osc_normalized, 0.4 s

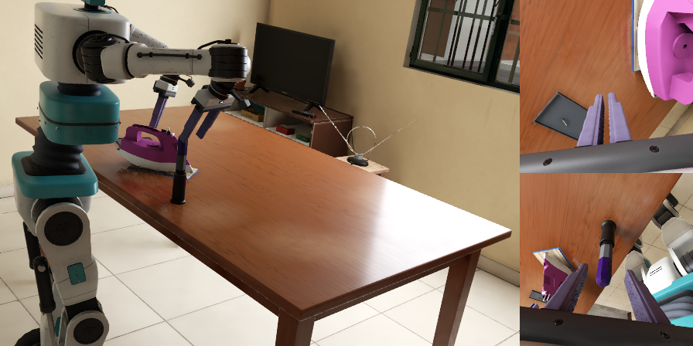R 357 -71 225, -23 41 -88, -88 -48 0, 63. L 399 450 111, -30 -6 -95, -57 -79 23, 9. Base. Camera -276 -1712 726, 44 84 -32, 89 -43 12

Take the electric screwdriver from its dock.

[-0.010, 0.009, 0.000, -0.001, -0.007, 0.027, 0.01, -0.050, 0.513, -0.236, 0.128, -0.167, 0.149, 0.85, 0.000, 0.000, 0.000]
